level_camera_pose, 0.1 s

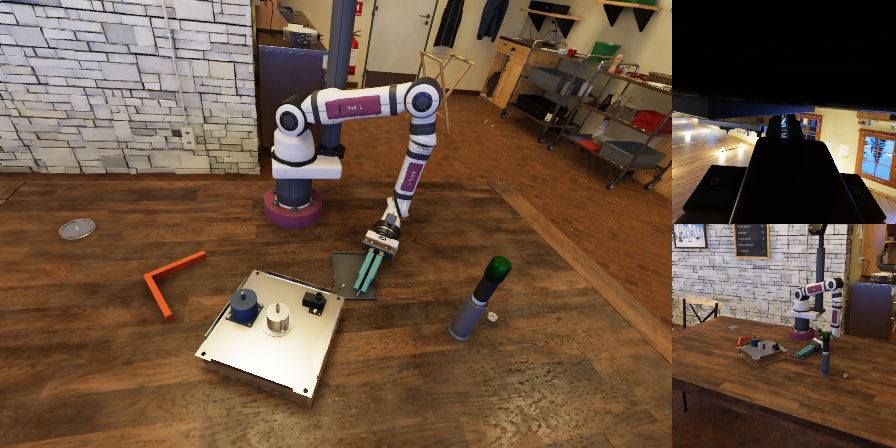R 120 554 467, -40 38 -84, 90 0 -43, 6. Camera 1329, 7 62 78, 99 -11 0
R530639367460538416590500457006

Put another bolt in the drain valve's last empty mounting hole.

R530638367460538416590500457000
